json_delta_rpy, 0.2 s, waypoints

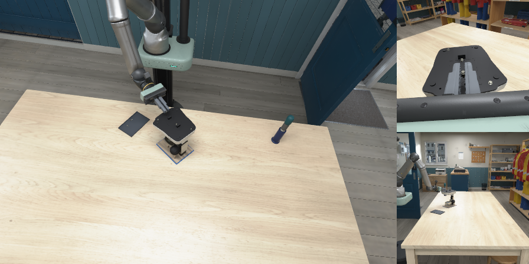R 563 133 999, 70 68 -20, 70 -71 2, 6. Base. Camera 1221 251 1788, -57 4 -82, -7 99 9

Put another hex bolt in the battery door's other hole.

{"arm": {"position": {"x": -0.9, "y": 0.4, "z": -9.1}, "rotation": {"roll": 1.0, "pitch": 0.3, "yaw": -0.1}, "grip": 0.00}, "base": {"forward": 0.0, "left": 0.1, "turn_left": 0.0}}
